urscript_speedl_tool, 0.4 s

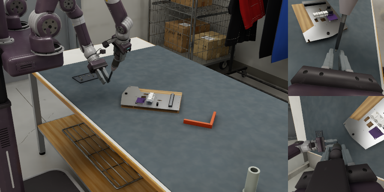R -109 610 1645, -14 85 51, 67 46 -58, 36. L -186 779 1714, 51 66 -55, -73 -1 -69, 20. Base. Camera 845, 1 45 89, 100 -2 0

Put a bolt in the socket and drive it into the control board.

speedl(in_tool([0.047, 0.031, -0.030, -0.08, 0.00, 0.02]), a=5) # right
rq_move(182) # right
speedl(in_tool([-0.030, -0.001, -0.075, -0.02, -0.12, 0.54]), a=5) # left
rq_move(189) # left
set_base([0.000, 0.000, 0.000])
